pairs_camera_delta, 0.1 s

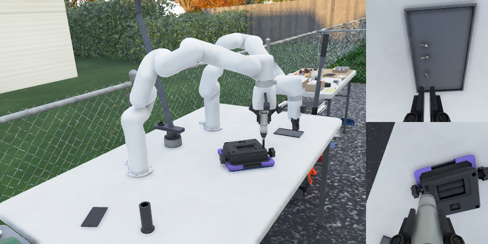R 367 -17 1381, 7 95 32, -99 2 15, 34. L 635 21 1712, 13 95 27, 62 -29 73, 8. Camera 677, -7 -94 -32

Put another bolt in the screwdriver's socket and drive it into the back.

R: position x=+0 y=+2 z=+1 rotation rx=+0.1 ry=-0.1 rz=+0.2 grip=-34 | L: position x=+0 y=+15 z=+5 rotation rx=-0.1 ry=-1.9 rz=-0.6 grip=+1
